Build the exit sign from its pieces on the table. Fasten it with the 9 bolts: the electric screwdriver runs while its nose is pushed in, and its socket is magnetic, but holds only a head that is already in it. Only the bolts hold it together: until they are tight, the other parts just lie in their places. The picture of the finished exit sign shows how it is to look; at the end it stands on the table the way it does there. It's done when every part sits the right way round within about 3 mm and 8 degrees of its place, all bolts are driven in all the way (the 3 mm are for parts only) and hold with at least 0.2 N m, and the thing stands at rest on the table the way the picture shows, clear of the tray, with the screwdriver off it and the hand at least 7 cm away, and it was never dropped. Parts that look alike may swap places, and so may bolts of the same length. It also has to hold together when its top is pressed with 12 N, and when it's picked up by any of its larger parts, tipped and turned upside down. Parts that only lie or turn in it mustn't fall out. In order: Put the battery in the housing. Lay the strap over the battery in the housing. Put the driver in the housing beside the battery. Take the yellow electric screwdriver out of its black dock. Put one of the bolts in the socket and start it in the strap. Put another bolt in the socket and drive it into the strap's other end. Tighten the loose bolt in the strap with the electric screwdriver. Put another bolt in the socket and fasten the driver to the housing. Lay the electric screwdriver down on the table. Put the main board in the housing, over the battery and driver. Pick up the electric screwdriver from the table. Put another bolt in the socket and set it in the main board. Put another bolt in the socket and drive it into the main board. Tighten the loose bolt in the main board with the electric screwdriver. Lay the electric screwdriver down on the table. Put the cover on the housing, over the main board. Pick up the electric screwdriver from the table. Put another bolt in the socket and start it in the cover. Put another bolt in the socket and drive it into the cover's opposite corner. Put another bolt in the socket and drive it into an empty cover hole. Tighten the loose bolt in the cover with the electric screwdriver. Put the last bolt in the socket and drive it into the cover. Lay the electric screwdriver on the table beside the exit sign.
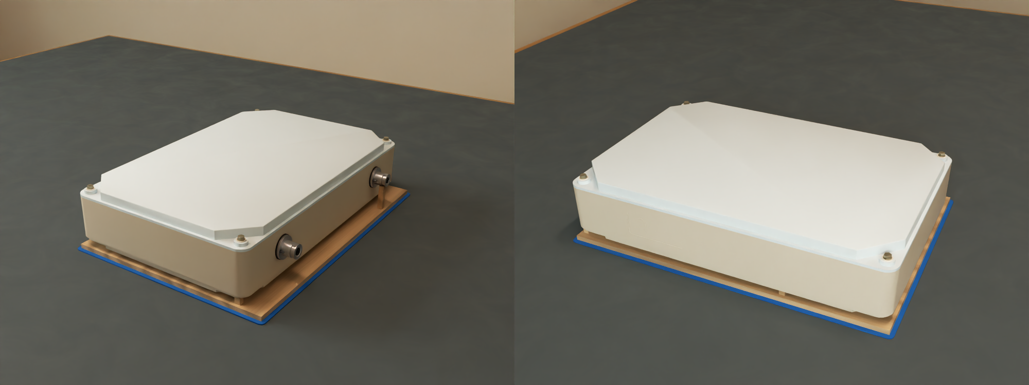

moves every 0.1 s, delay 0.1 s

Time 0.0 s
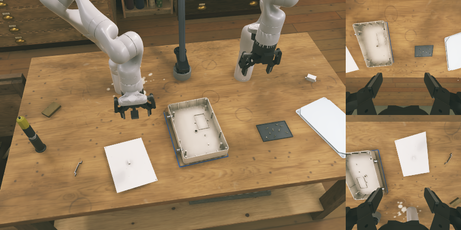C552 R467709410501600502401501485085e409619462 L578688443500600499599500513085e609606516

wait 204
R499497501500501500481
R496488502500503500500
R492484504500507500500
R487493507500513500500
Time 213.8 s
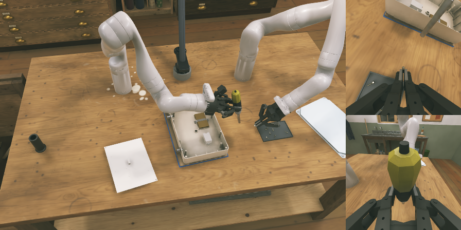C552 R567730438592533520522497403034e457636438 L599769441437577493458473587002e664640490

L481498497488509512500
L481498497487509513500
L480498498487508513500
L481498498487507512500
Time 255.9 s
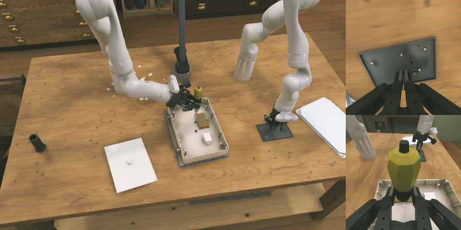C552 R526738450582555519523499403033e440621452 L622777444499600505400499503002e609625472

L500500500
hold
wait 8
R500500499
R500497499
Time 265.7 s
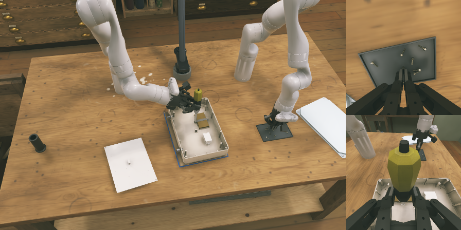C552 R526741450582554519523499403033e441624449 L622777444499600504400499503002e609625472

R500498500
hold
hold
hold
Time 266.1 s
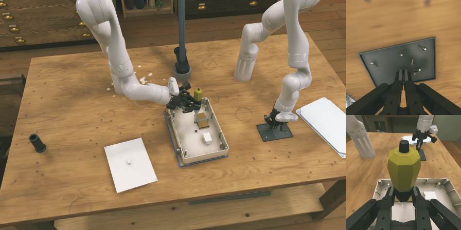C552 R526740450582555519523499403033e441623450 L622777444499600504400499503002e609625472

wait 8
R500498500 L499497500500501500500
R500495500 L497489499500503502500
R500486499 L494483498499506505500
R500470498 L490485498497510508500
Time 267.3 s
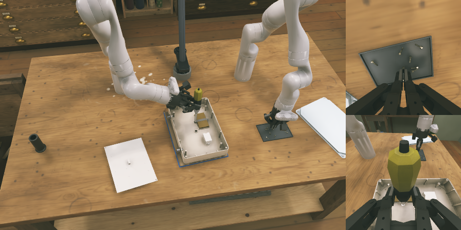C552 R526739450582555519523499403033e441623450 L621774443498600504400498506002e609623473

R502460497 L486492499497513511500
R513459496500500498500 L486497499496514513500
R527468493501500495500 L487500498496515513500
R541485490501499492500 L486501499495515513500
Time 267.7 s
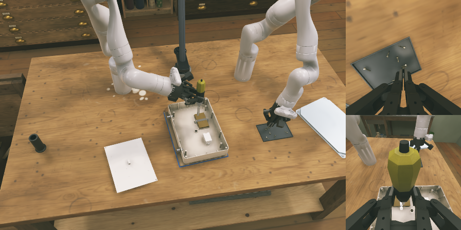C552 R530724448582553519523499403033e439615464 L615771443483599501405484526002e620621480

R548500486502500490500e515525458 L485499499494514513500
R552507485502500489500 L486499500493514513500
R551506485501501489500 L486499499493514513500
R547505487501501491500 L485499499493514513500
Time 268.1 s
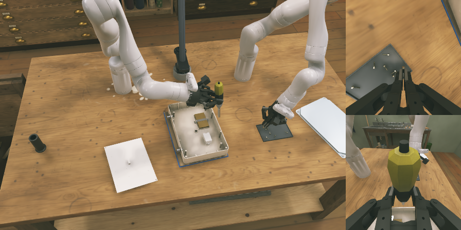C552 R550724442589541521523498403033e445622451 L609770442467594498417471547002e635625483

R540506490501501492500 L485499498492513512500
R529507492501501494500 L485499498491513512500e536519508
R517508495 L485499499490513512500
R508507497 L485499499489512512500
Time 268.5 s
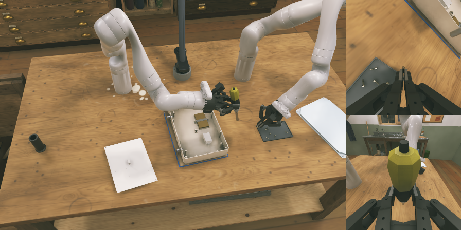C552 R566727438592532521523497403033e454634439 L602770441451587496434465566002e650631486

R504506499500500499500 L485499498489512512500
R501504499 L486499499489512512500
R500502499 L487499499489511511500
L486498500488510511500
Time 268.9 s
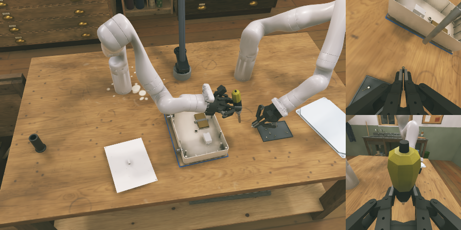C552 R567729438593531521523497403033e456637437 L596769440436576493453468582002e666642489

L486498499487510511500
L487498499487510511500
L486498499487510511500
L485498498486509510500
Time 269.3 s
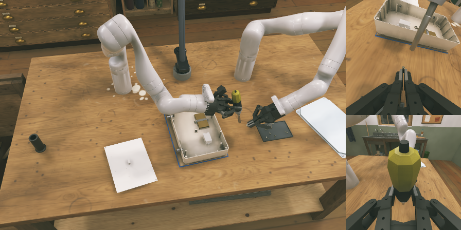C552 R567729438593531521522497403033e456638436 L590768440424564490471479593002e680657494

L485498498486508510500
L487498499487507509500
L490499500490505508500
L493499500493503506500
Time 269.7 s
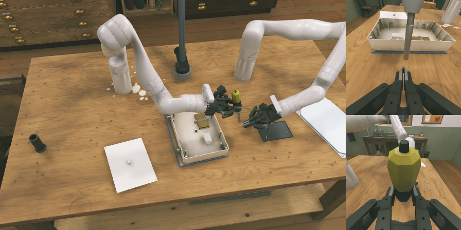C552 R567729438593531521522497403033e456638436 L583767439415551489484495599002e690675497

L496499500495502504500
L497500500497501502500
L499501499498501501500
L499500500
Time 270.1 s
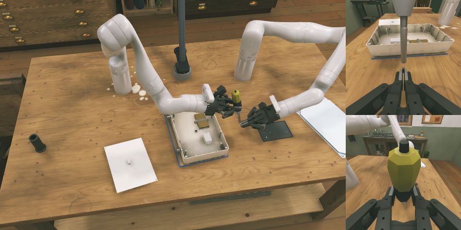C552 R567729438593531521523497403033e456638436 L582767439412545488486500599002e694683499

hold
hold
hold
hold
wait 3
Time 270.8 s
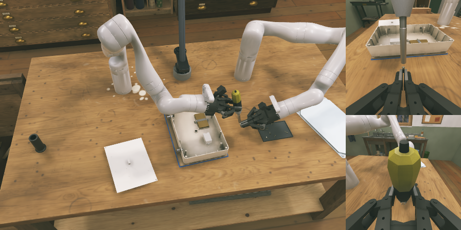C552 R567729438593531521523497403033e456638436 L582767439412545488487501599002e694684499

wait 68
R501501500
R502504500
R503506500
R503505500
R502502501
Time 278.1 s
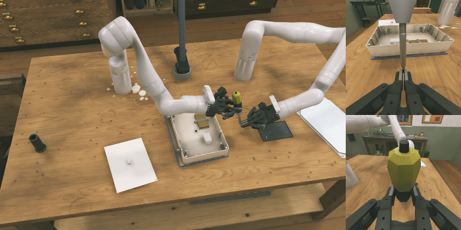C552 R568731438593531520522497403033e457639435 L582767439412545488487501599002e694684499

R501501502
R499501501 L500499500
R497501500
R499501500
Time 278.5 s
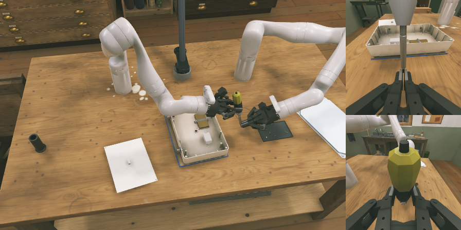C552 R568732438593531520523497403033e457640435 L582767439412545488487501599002e694684499

R501501500
R500501500
R498501499
R500501499
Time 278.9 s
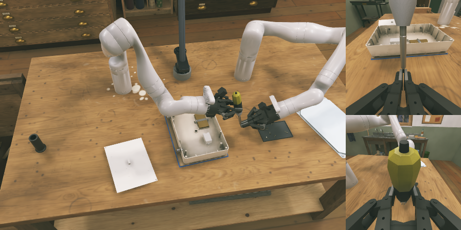C552 R568732438593531521523497403033e457640435 L582767439412545488487501599002e694683499

R502500499
R501500500
R499501500 L500499500
hold
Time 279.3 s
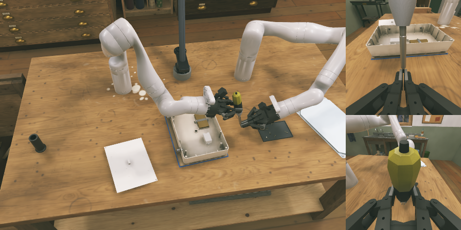C552 R568732438593531521523497403033e457640435 L582767439412545488487501599002e694683499

R501501499
hold
hold
hold
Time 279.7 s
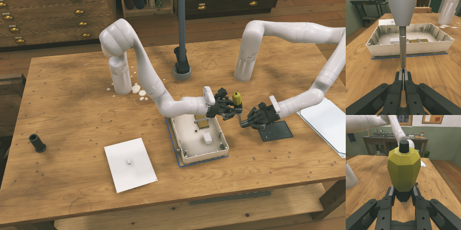C552 R568732438593531521523497403033e457640434 L582767439412546488487501599002e694683499

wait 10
R501501500
R502504501
R503506501
R503506501
R502505501
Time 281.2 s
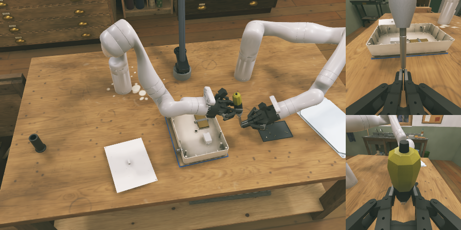C552 R569733438593531521523497403033e458641434 L582767439412546488487501599002e693683499

hold
R501501501
R501498501
R500497500
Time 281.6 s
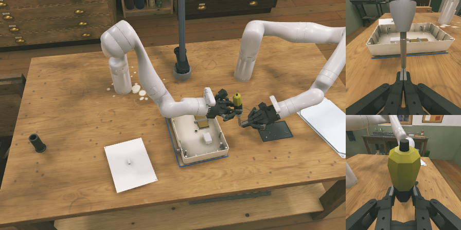C552 R569734438593531521523498403033e458641434 L582767439412546488487501599000e693683499

hold
R500500500500500500500 L500500500500500500500
hold
hold
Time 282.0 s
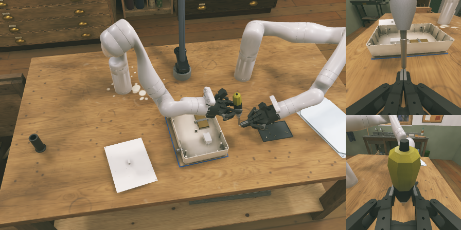C552 R568733438593532521523498403033e458641434 L582767439412546488487501599000e693683499

hold
hold
hold
hold
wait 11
